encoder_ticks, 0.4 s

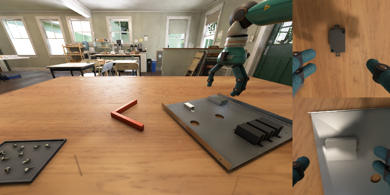R joints 91 64 -64 76 -93 87 12, 597 -307 76, 0 0 -100, -94 -34 0, 93, tips 0 -56 146, 12 54 147, -12 54 147. L joints 76 102 -73 78 -72 71 -14, 440 604 82, 0 -1 -100, 99 -12 0, 73, tips 0 46 145, 12 -44 147, -12 -45 147. Torso joints 409. Base. Head 0 24. Camera 192 0 212, 91 0 -41, 0 -100 0
3079,2775,1323,2912,985,3039,2184,93,0,-56,146,12,54,147,-12,54,147,2908,3214,1217,2937,1232,2860,1894,73,0,46,145,12,-44,147,-12,-45,147,409,0,0,2048,2048,2322

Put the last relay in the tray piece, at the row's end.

3078,2775,1322,2911,985,3039,2184,94,0,-56,145,12,55,147,-12,55,147,2916,3211,1192,2897,1247,2854,1901,73,0,46,145,12,-45,147,-12,-45,147,410,0,0,2048,2048,2323
